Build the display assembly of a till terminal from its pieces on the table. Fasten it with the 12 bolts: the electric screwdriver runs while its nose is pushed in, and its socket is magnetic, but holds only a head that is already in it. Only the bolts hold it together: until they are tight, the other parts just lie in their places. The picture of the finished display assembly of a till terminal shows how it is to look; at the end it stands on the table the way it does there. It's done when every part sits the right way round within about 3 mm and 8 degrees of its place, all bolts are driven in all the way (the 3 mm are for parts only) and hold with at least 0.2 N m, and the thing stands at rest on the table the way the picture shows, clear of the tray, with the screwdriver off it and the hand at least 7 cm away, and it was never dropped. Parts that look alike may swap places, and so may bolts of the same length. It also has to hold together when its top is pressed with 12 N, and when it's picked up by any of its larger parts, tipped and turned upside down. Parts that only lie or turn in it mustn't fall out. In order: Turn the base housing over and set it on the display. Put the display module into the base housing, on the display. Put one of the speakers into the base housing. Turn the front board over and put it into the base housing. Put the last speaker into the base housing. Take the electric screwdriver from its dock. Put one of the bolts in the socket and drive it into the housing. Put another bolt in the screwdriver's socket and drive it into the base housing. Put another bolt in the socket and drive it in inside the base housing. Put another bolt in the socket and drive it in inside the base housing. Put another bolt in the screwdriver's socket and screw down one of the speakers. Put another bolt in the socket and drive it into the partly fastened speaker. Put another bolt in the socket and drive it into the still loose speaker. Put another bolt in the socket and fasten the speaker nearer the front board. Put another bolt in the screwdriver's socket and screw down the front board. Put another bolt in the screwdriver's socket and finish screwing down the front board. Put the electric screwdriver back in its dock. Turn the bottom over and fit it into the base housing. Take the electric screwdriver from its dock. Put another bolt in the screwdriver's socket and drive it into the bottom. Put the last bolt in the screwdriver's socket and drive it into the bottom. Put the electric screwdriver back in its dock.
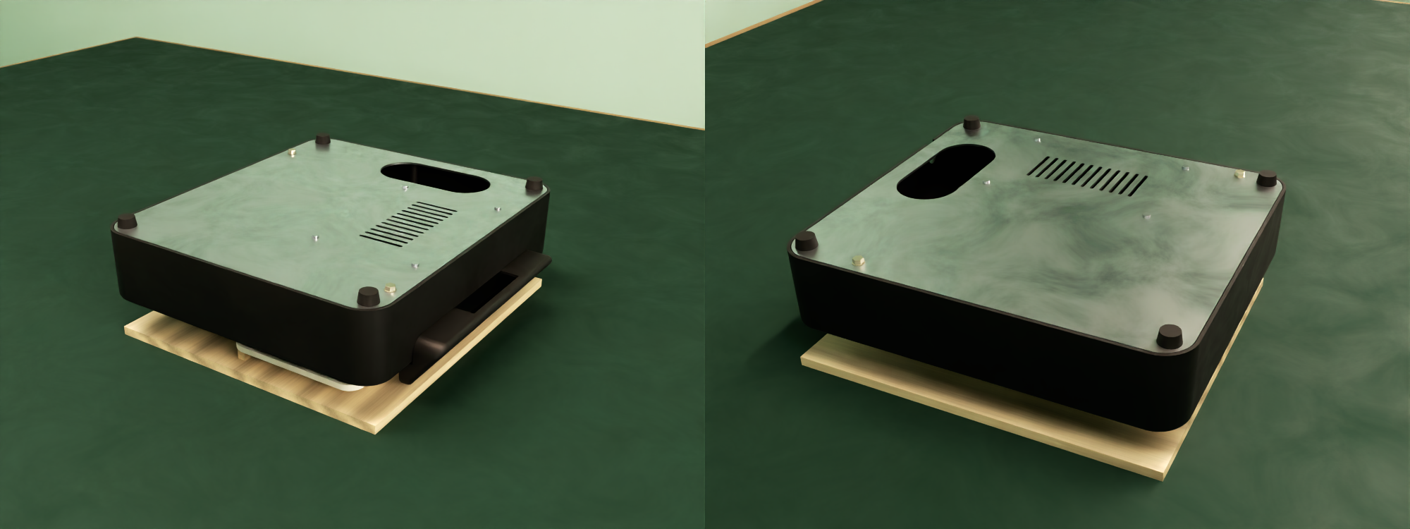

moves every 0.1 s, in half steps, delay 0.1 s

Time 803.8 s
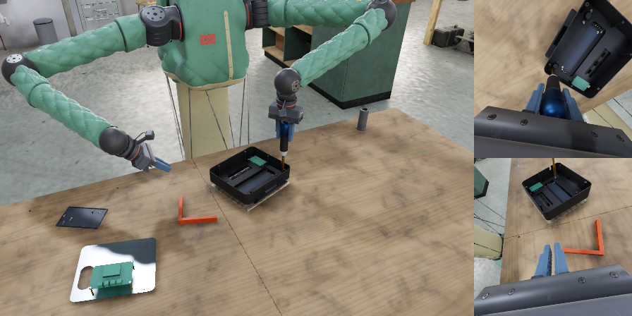C535 R439692518569568527538498407007e304621576 L541679540499600502410499544034e633591623

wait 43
R503496503
R515486507499502502500 L501502503e492502490
R531476514500506504500 L501506503
R550466521498508508500 L501508503
R563462525499512511500 L503508503
R572464529499514513500 L503508503
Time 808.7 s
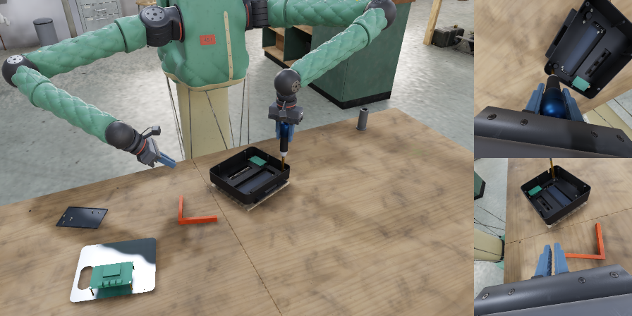C535 R445688520567570524534499406007e306622574 L541680540500600502410499544034e632591622

R573468527499514513500e540506452
R581474529498516514500
R587480531498518514500
R590488535498520514500
R590494535498520514500 L501506503
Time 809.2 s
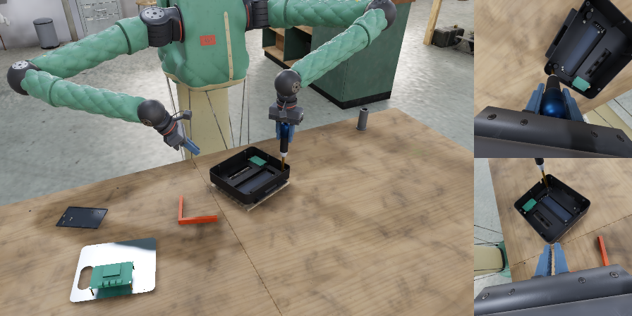C535 R466680528560579513520501402007e317623562 L541680540499600502410498544034e633591622

R590496535497520512500
R588498534497520512500
R588504534497520512500
R586512533495520511500e600522441
R572528529496516509500
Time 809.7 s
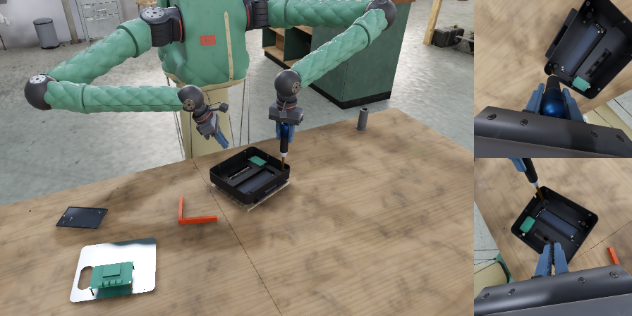C535 R493681537551586499499500400007e344630542 L541680540499600502410498544034e632591622

R560546523497512507500
R542562515498508504500
R526566510497506501500
R514570504e526536497 L498506504
R510570502
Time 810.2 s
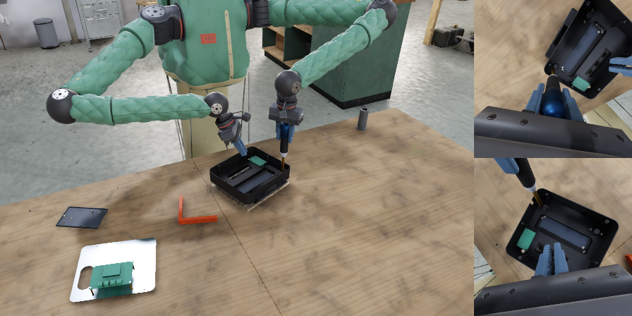C535 R505695541546588493490497401007e356639537 L541680540499600502410498544034e632591622

R508570502
R508566502
R505550503 L501506503
R504532502 L501506503
R501520503 L501506503
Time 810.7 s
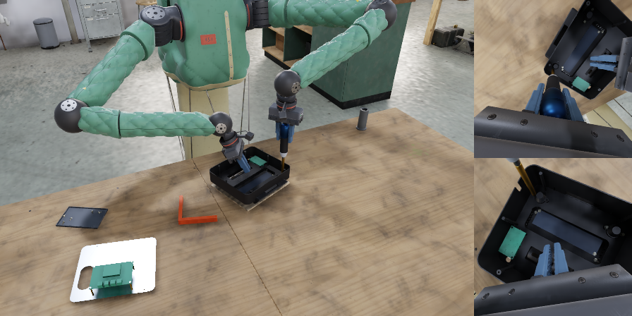C535 R507713541546588493490497401007e359647538 L541680540499600502410499544034e632591622

R501514503
R501510503
R501508503e511500496
L501506503
hold
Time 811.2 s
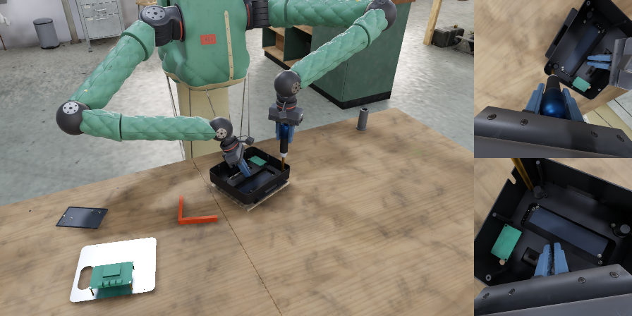C535 R508717541546588492490497401007e359649539 L541681540500600502410499544034e632591622

hold
hold
hold
hold
hold
